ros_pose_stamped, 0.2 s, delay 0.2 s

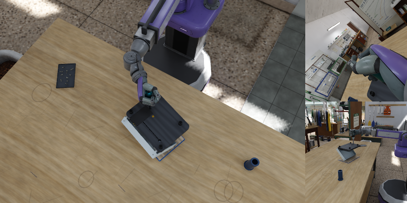R 661 277 340, -7 100 2, 100 8 -3, 0, tips 37 65 101, 19 32 74, 5 29 74, -8 25 71, -22 30 72. Base. Camera 1023 477 1300, -33 -22 -92, -53 85 -2
pose: {position: {x: 0.6609, y: 0.2774, z: 0.3402}, orientation: {x: -0.482, y: -0.506, z: -0.480, w: 0.531}}
gripper: {position: 0.0000}
thumb: {thumb_x: 0.0374, thumb_y: 0.0651, thumb_z: 0.1012}
index: {index_x: 0.0186, index_y: 0.0316, index_z: 0.0741}
middle: {middle_x: 0.0054, middle_y: 0.0285, middle_z: 0.0739}
ring: {ring_x: -0.0083, ring_y: 0.0252, ring_z: 0.0709}
little: {little_x: -0.0221, little_y: 0.0295, little_z: 0.0724}
base: {forward: 0.0000, left: 0.0000, turn_left: 0.000}

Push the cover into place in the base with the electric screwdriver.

pose: {position: {x: 0.6611, y: 0.2773, z: 0.3428}, orientation: {x: -0.483, y: -0.508, z: -0.479, w: 0.529}}
thumb: {thumb_x: 0.0336, thumb_y: 0.0664, thumb_z: 0.1012}
index: {index_x: 0.0186, index_y: 0.0314, index_z: 0.0733}
middle: {middle_x: 0.0064, middle_y: 0.0295, middle_z: 0.0699}
ring: {ring_x: -0.0080, ring_y: 0.0272, ring_z: 0.0509}
little: {little_x: -0.0178, little_y: 0.0282, little_z: 0.0480}
base: {forward: 0.0001, left: 0.0000, turn_left: 0.000}
